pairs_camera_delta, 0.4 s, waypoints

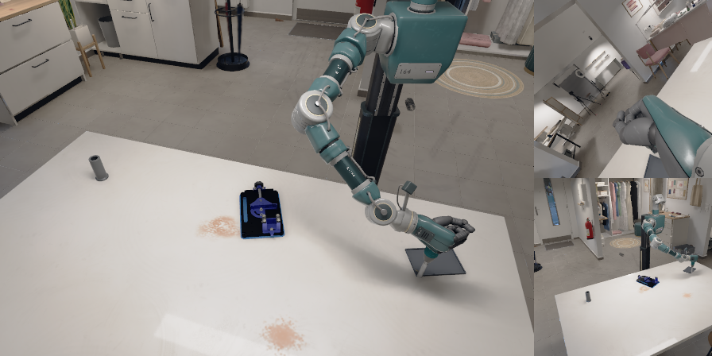R 511 130 887, 93 -8 36, 32 65 -69, 0, tips 34 65 102, 21 42 64, 6 37 68, -9 30 67, -21 28 67. Base. Camera 886, 0 -75 -66

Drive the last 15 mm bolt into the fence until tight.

position x=+4 y=-4 z=+4 rotation rx=+0.0 ry=-0.4 rz=+0.4 thumb thumb_x=-1 thumb_y=+1 thumb_z=-1 index index_x=-5 index_y=+1 index_z=-2 middle middle_x=+0 middle_y=+6 middle_z=-13 ring ring_x=-1 ring_y=+13 ring_z=-18 little little_x=+0 little_y=+11 little_z=-20 | base forward=+0 left=+0 turn_left=+0.0
